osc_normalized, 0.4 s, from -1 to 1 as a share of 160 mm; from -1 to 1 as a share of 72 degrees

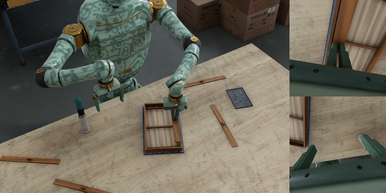R 479 -239 221, 0 0 -100, 1 -100 0, 110. L 601 41 78, 6 -5 -100, -45 -89 2, 7. Base. Camera 1602 -598 1374, -65 31 -69, 48 88 -5

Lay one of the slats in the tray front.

[0.000, 0.000, 0.000, 0.000, 0.000, 0.000, -1.00, -0.006, -0.003, -0.033, 0.000, 0.000, 0.000, 1.00, 0.000, 0.000, 0.000]
